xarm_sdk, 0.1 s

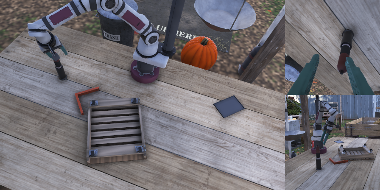R 238 -368 221, -37 -12 -92, 69 -70 -19, 50. Camera 806 200 986, -54 -13 -83, -33 94 7
arm.set_servo_cartesian([238.4, -368.1, 221.1, -168.6, 19.8, 48.5])
arm.set_gripper_position(536)

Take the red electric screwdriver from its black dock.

arm.set_servo_cartesian([231.9, -390.8, 222.6, -175.1, 15.3, 39.1])
